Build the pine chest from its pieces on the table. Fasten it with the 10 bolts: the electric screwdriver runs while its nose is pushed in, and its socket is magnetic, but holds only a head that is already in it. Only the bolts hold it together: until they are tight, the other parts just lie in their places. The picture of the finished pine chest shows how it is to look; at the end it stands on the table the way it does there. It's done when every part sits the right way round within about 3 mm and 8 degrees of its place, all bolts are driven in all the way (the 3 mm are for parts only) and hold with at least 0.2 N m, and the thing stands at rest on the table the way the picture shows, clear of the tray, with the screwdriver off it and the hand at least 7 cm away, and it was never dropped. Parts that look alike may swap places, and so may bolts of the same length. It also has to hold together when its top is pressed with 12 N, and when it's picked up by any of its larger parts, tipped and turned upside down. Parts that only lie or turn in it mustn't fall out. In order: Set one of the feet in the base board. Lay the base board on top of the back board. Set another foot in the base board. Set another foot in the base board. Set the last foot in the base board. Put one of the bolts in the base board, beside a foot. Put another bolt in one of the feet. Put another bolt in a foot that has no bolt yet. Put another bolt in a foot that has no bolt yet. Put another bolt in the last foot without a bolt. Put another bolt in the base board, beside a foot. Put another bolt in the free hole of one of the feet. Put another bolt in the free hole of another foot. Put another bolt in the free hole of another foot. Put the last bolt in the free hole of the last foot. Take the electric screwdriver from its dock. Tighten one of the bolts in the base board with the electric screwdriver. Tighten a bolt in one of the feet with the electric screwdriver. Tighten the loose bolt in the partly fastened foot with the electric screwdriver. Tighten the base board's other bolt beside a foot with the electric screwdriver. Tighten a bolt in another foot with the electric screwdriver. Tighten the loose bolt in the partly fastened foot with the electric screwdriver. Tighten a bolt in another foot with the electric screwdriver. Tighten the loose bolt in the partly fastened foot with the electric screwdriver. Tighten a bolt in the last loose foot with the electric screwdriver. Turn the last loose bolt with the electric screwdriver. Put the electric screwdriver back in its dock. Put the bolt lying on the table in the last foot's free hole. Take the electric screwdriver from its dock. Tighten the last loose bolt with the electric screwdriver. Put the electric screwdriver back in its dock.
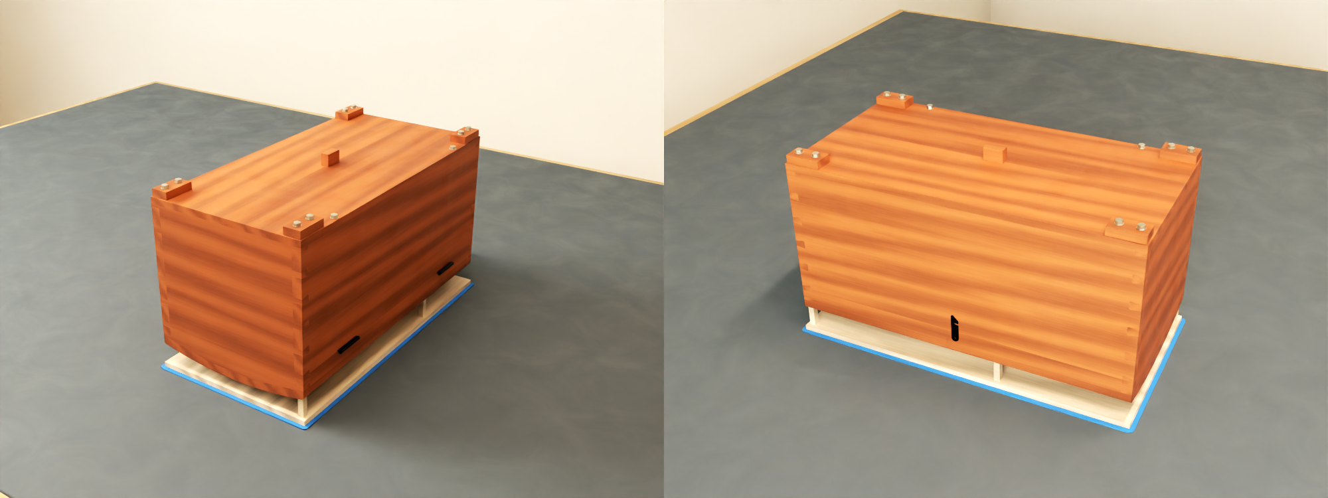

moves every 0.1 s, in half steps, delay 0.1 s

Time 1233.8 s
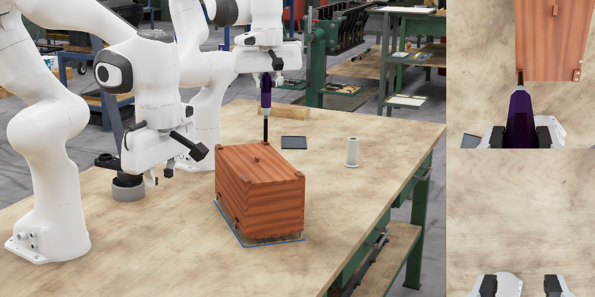C519 R469619550500600500448500414042e376529614 L531605695501600495404499474028e471531800

hold
hold
hold
L499504501
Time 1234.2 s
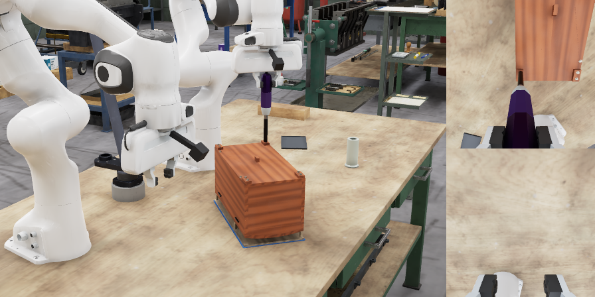C519 R469619550500600500448500414042e376529614 L531605695501600495403499474028e471531800

hold
hold
hold
hold
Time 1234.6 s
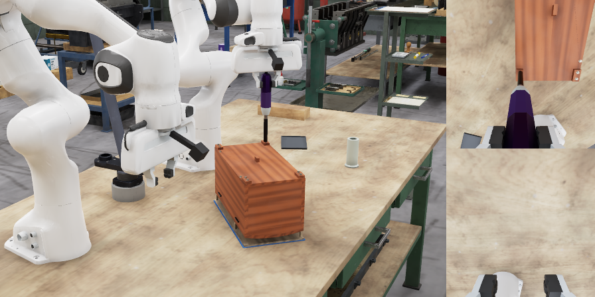C519 R469619550500600500448500414042e376529614 L531605695501600495403500474028e471531800

hold
L501504501
hold
L503500500
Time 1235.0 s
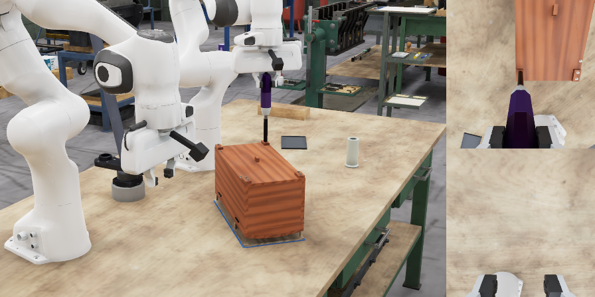C519 R469619550500600500448500414042e376529614 L531605695501600495404500474028e471531800

L503500503
L501498501
L501498501
L501496501
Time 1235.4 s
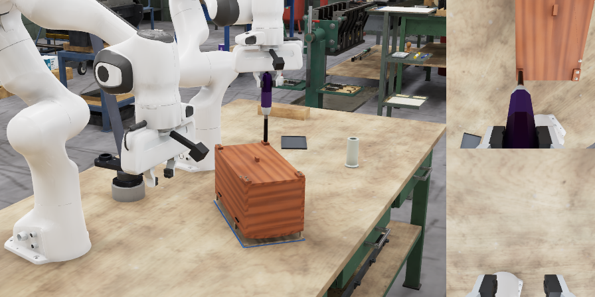C519 R469619550500600500448500414042e376529614 L531604695501600495403499474028e471531800

L503494500
L503492500
L503490500
hold
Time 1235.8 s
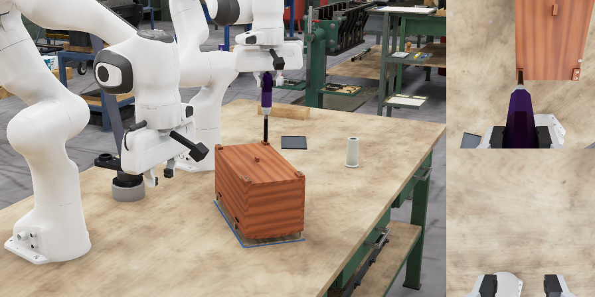C519 R469619550500600500448500414042e376529614 L532604695500600495403498474028e471531800

L500488500
L500488500e487502501
hold
L503488500
